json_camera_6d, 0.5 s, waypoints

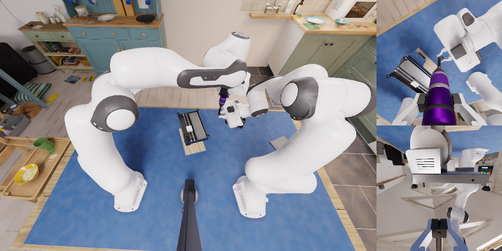R 204 -67 859, -99 16 -1, 14 82 -55, 3. L 192 -166 711, 1 56 83, 89 37 -26, 37. Camera 901, 0 -55 -83
{"right": {"position": [0.204, -0.067, 0.859], "rotation": [0.086, 0.545, 0.834, 0.140, 0.822, -0.551], "gripper": 0.003}, "left": {"position": [0.192, -0.166, 0.711], "rotation": [0.455, -0.743, 0.491, 0.890, 0.371, -0.264], "gripper": 0.037}}

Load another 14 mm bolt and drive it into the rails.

{"right": {"position": [0.204, -0.068, 0.858], "rotation": [0.078, 0.545, 0.835, 0.140, 0.823, -0.550], "gripper": 0.006}, "left": {"position": [0.191, -0.163, 0.715], "rotation": [0.455, -0.742, 0.492, 0.891, 0.373, -0.261], "gripper": 0.000}}
